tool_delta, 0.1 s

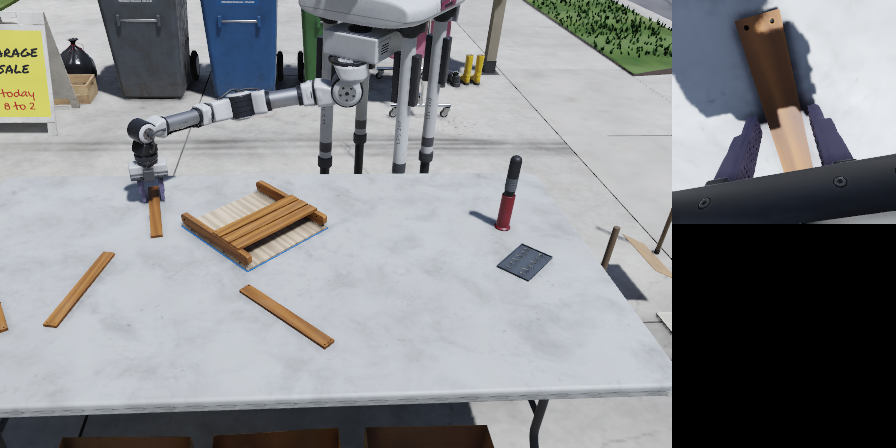R -555 948 1601, 1 100 0, 96 -1 28, 46. Base. Camera 1727, 1 54 84, 100 -2 0

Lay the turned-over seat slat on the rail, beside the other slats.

R461499500500500500500
